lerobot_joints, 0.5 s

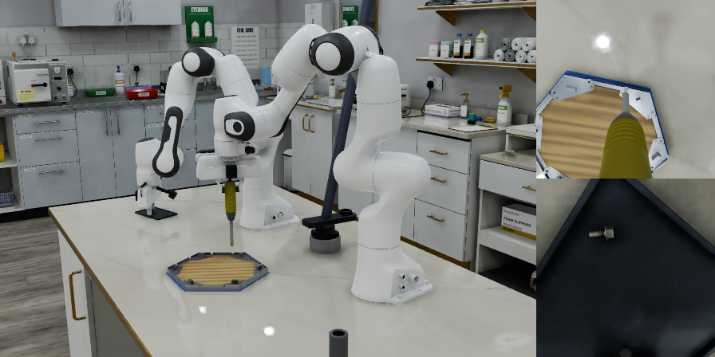R joints -61 25 11 144 -23 12 6, 373 -673 17, 0 0 -100, 56 83 0, 9. L joints -32 7 94 136 -9 44 -38, 295 -78 226, 0 -2 -100, -95 30 0, 34. Camera 1062 1658 707, -45 -86 -23, -89 46 -2
{"right_j1.pos": -60.6, "right_j2.pos": 25.5, "right_j3.pos": 11.0, "right_j4.pos": 144.2, "right_j5.pos": -22.8, "right_j6.pos": 11.8, "right_j7.pos": 5.8, "right_grip.pos": 11, "left_j1.pos": -32.1, "left_j2.pos": 7.4, "left_j3.pos": 93.7, "left_j4.pos": 136.4, "left_j5.pos": -9.4, "left_j6.pos": 43.6, "left_j7.pos": -38.5, "left_grip.pos": 42}

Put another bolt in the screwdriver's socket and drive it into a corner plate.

{"right_j1.pos": -60.4, "right_j2.pos": 25.6, "right_j3.pos": 10.8, "right_j4.pos": 144.2, "right_j5.pos": -22.9, "right_j6.pos": 11.7, "right_j7.pos": 5.9, "right_grip.pos": 0, "left_j1.pos": -32.3, "left_j2.pos": 7.3, "left_j3.pos": 94.0, "left_j4.pos": 136.3, "left_j5.pos": -9.5, "left_j6.pos": 43.8, "left_j7.pos": -38.2, "left_grip.pos": 34}
